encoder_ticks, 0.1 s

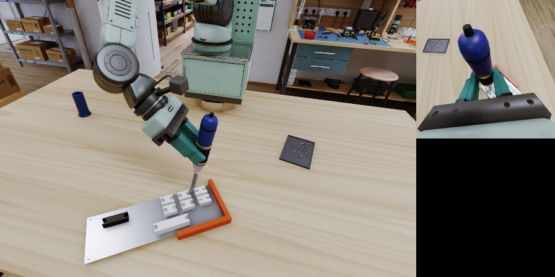R joints 19 57 20 84 35 53 58, 557 70 940, -1 71 -71, 100 1 0, 32. Camera 897 160 1247, -77 -16 -61, -23 97 3
2259,2696,2279,3004,2450,2648,2710,32

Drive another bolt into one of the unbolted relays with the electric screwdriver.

2326,2754,2291,2923,2458,2749,2674,0
